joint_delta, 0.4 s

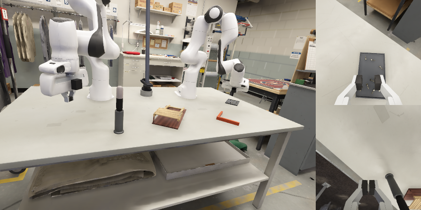R joints -30 12 14 129 -4 39 -66, 577 -506 171, 0 1 -100, -80 60 1, 3. L joints -15 5 -34 157 -75 41 -29, 236 684 105, -45 51 -73, 75 66 0, 22. Camera 1292 -425 406, -87 36 -33, 35 93 10

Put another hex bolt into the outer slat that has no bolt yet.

R501500499500497500502504 L483670463439499418584500
